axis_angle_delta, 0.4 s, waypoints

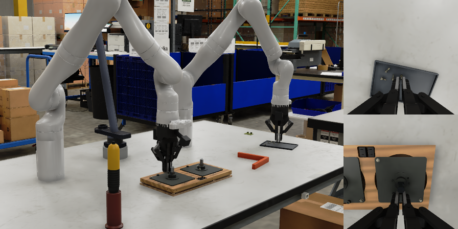R 384 -83 824, 0 0 -100, -1 -100 0, 5. L 348 660 800, 0 0 -100, 89 46 0, 4. Camera 1469 -1156 1275, -69 70 -18, 71 71 1

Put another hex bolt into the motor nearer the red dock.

right position: -0.1 0.0 -0.3; rotation: 0.20 0.47 0.86 0.1; gripper: 0.0
left position: -0.2 0.5 -0.8; rotation: -0.14 0.07 -0.99 0.6; gripper: 0.0
